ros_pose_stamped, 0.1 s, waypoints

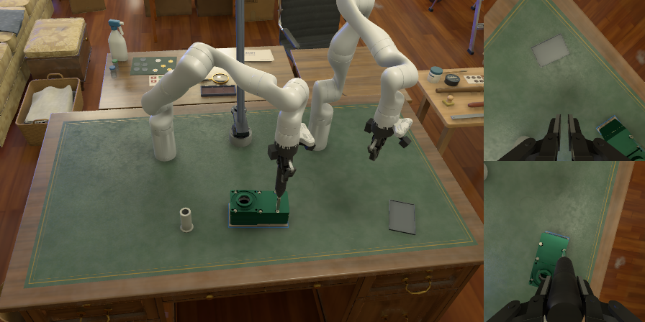R 482 74 292, 0 0 -100, 98 17 0, 36. L 426 405 291, 0 0 -100, 71 -71 0, 10. Camera 1457 -208 1349, -70 10 -71, 12 99 2
right_pose: {position: {x: 0.4822, y: 0.0737, z: 0.2920}, orientation: {x: -0.643, y: -0.766, z: 0.000, w: 0.001}}
right_gripper: {position: 0.0356}
left_pose: {position: {x: 0.4262, y: 0.4048, z: 0.2907}, orientation: {x: 0.924, y: 0.383, z: 0.002, w: 0.001}}
left_gripper: {position: 0.0100}

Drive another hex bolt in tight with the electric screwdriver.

right_pose: {position: {x: 0.4833, y: 0.0746, z: 0.2839}, orientation: {x: -0.643, y: -0.766, z: -0.002, w: 0.001}}
right_gripper: {position: 0.0000}
left_pose: {position: {x: 0.4264, y: 0.4046, z: 0.2903}, orientation: {x: 0.923, y: 0.386, z: -0.001, w: 0.004}}
